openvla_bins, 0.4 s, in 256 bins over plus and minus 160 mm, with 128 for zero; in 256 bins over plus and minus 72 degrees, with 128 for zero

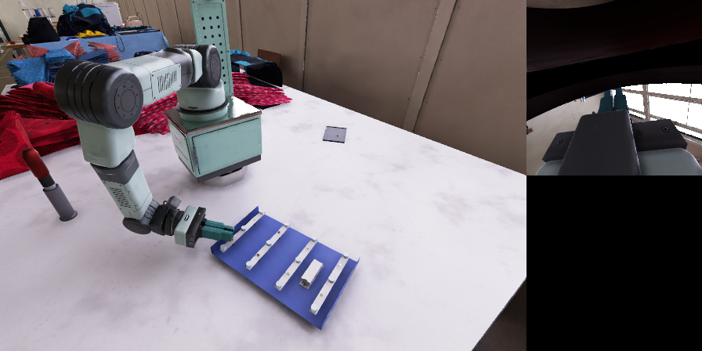R -88 147 657, 98 20 -2, 13 -58 80, 6. Camera 553, -3 -82 -58

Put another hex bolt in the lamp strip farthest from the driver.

128 130 130 128 128 128 10
